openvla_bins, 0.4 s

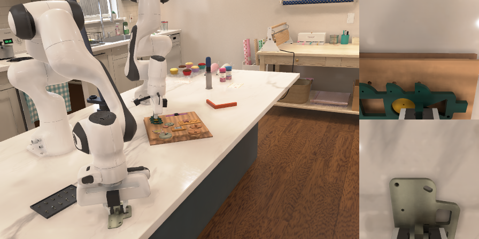R -179 256 913, 6 93 35, 99 -11 13, 20. L -119 -21 1570, -7 94 32, -20 -33 92, 7. Camera 567, -6 -94 -35

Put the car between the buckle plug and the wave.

128 128 128 128 128 128 62 126 130 128 131 134 111 0
